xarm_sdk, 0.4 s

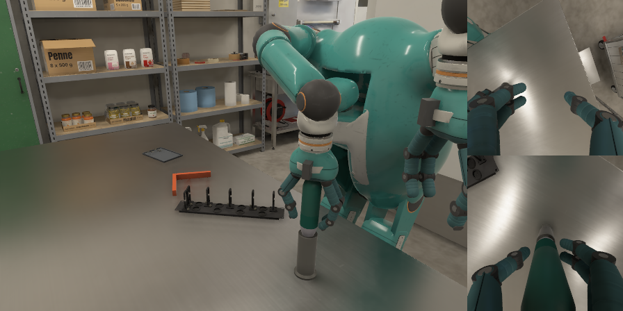R 409 198 901, -2 -3 -100, -50 87 -2, 46, tips 0 -32 145, 12 31 147, -12 31 147. L 415 429 1043, 0 0 -100, 50 87 0, 60, tips 0 39 146, 12 -37 147, -12 -38 147. Base. Camera 837 625 1259, -48 -80 -36, -85 52 -2
right.set_servo_cartesian([409.2, 197.5, 901.3, -178.9, -1.8, -150.3])
right.set_gripper_position(310)
right.move_thumb(0.0, -32.3, 145.5)
right.move_index(11.5, 30.8, 146.7)
right.move_middle(-11.5, 30.6, 146.5)
left.set_servo_cartesian([415.2, 429.0, 1043.3, -179.9, -0.2, 149.9])
left.set_gripper_position(402)
left.move_thumb(0.0, 39.0, 145.7)
left.move_index(11.5, -37.5, 146.6)
left.move_middle(-11.5, -37.8, 146.5)
base.move(0.0, 0.0, 0.0)

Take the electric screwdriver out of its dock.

right.set_servo_cartesian([409.2, 197.6, 900.7, -178.9, -1.8, -150.3])
right.set_gripper_position(213)
right.move_thumb(0.0, -24.3, 145.5)
right.move_index(11.5, 22.9, 146.6)
right.move_middle(-11.5, 23.1, 146.5)
left.set_servo_cartesian([415.3, 429.1, 1043.2, -179.9, -0.2, 149.9])
left.set_gripper_position(405)
left.move_thumb(0.0, 39.3, 145.7)
left.move_index(11.5, -37.8, 146.6)
left.move_middle(-11.5, -38.2, 146.6)
base.move(0.0, -0.1, 0.0)
